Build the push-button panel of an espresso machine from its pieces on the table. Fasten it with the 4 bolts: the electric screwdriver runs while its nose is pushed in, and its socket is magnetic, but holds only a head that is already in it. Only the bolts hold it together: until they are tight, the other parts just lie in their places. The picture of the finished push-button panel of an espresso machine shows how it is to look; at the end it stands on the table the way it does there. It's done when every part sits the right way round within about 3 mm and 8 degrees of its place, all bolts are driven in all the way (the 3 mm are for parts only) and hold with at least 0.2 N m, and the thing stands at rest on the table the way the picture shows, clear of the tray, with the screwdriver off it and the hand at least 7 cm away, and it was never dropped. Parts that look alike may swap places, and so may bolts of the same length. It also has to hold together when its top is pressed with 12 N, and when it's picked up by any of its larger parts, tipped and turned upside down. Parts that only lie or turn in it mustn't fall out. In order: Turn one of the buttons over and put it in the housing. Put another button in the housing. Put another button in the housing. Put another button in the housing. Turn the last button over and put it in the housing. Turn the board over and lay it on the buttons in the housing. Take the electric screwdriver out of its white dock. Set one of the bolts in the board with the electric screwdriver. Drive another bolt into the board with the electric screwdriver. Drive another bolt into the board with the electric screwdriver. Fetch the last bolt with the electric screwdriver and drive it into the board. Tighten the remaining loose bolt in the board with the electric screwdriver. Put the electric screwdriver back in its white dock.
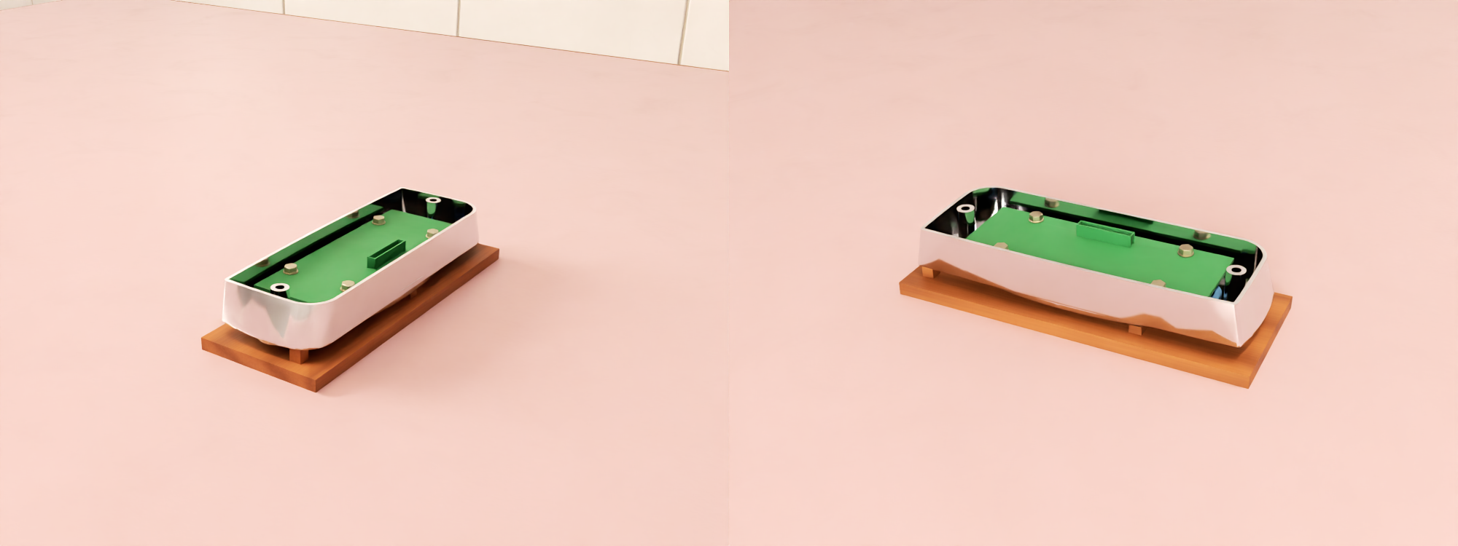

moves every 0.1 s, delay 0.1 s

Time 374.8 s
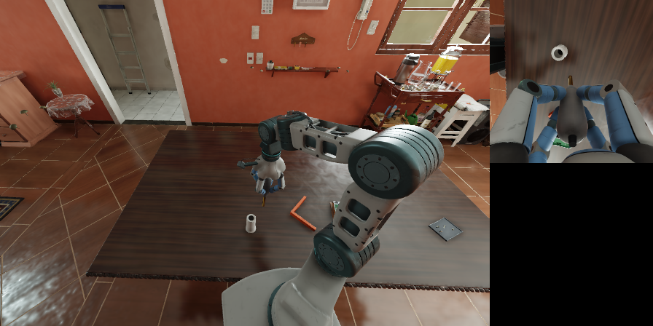C545 R522640360499600501557500582028t500476656i524500657m500523657r477500657e560552303 E489544

R509499501500503500500i457504469m499458469r542504470 B500500515
R510499501500503500500i457504469m499458469r542504470 B500500515
R511499501500503500500i457504469m499458469r542504470 B500500516
R512499501500503500500i457504469m499458469r542504470 B500500516
R512499501500503500500i457504469m499458469r542504470 B500500517
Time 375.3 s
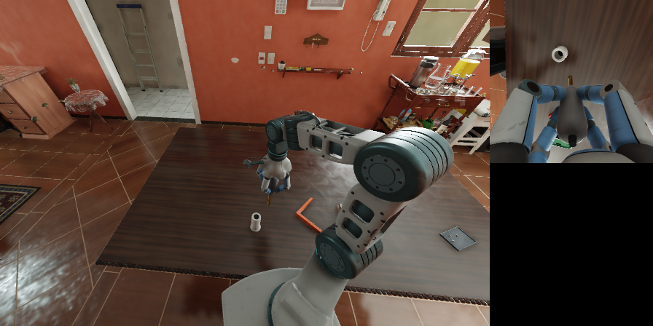C545 R527640360499600501562500579028t500476656i524500657m500523657r477500657e561552301 E489544

R512499501500503500500i457504469m499458469r542504470 B500500517
R513499501500503500500i457504469m499458469r542504470 B500500518
R514499501500503499500i457504469m499458469r542504470 B500500518
R514499500500504499500i457504469m499458470r542504470 B500500519
R514499500500504500500i457504469m499458470r542504470 B500500520
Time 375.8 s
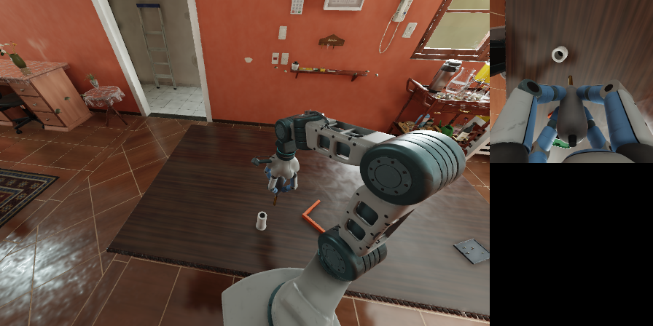C545 R535640361500600501567500575028t500476656i524500657m500523657r477500657e564551299 E489544

R514499500500504500500i457504469m499458469r542504470 B500500520
R515499500500504500500i457504469m499458469r542504470 B500500520
R515499500500504500500i457504469m499458469r542504470 B500500521
R516499500500504500500i457504469m499458470r542504470e508500497 B500500522
R516499499500504500500t500526486i457504469m499458470r542504470 B500500522
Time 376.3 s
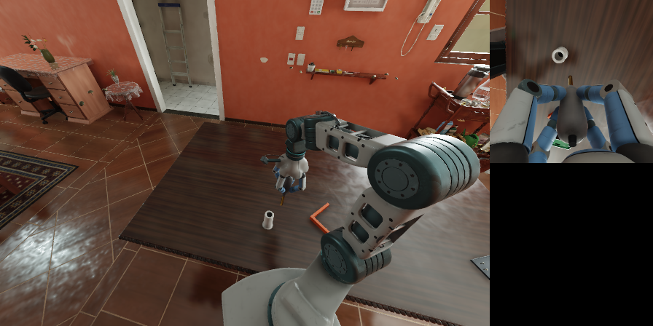C545 R543640361500600501572500569028t500476656i524500657m500523657r477500657e567552297 E489544

R517499498500504500500i457504469m499458469r542504470 B500500522
R516499499500504500500i457504469m499458469r542504470 B500500522
R516499499500505500500i457504469m499458469r542504470 B500500523
R518499497500505500500i457504469m499458469r542504470 B500500523
R518499497500505500500i457504469m499458469r542504470 B500500524
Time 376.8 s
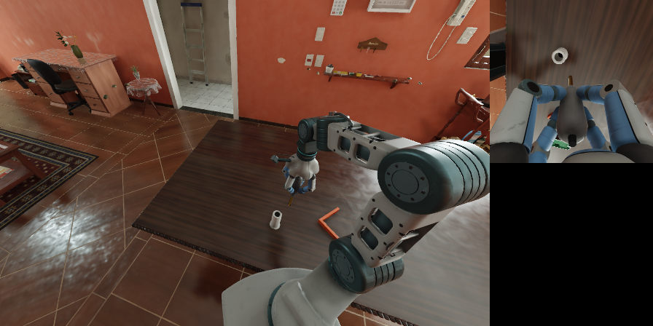C545 R551640361499600501577500564028t500476656i524500657m500523657r477500657e569552295 E489544

R517499497500505500500i457504469m499458470r542504470 B500500524
R517499497500504500500i457504469m499458470r542504470 B500500524
R518499497500504499500i457504469m499458469r542504470 B500500524
R519499497500505499500i457504469m499458469r542504470 B500500524
R518499496500505500500i457504469m499458469r542505470 B500500525
